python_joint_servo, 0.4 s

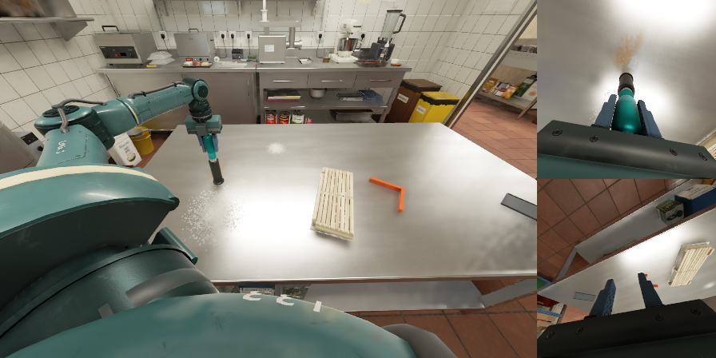R joints 109 75 -93 118 94 -77 19, 448 -296 281, 38 18 -91, -43 90 0, 40. L joints 84 81 -82 75 88 -90 35, 419 584 170, 1 1 -100, 65 -76 0, 35. Torso joints 363. Base. Head 38 42. Camera 96 52 538, 59 46 -67, 62 -79 0
right.servo_j([1.895, 1.314, -1.622, 2.062, 1.632, -1.346, 0.329])
right.gripper.move(0.040)
left.servo_j([1.460, 1.410, -1.440, 1.314, 1.535, -1.572, 0.612])
left.gripper.move(0.035)
torso.move(0.363)
base.move(0.000, 0.000, 0.000)
head.move(0.664, 0.733)

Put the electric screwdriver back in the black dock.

right.servo_j([1.893, 1.314, -1.624, 2.063, 1.631, -1.345, 0.330])
left.servo_j([1.451, 1.408, -1.443, 1.309, 1.538, -1.563, 0.610])
left.gripper.move(0.000)
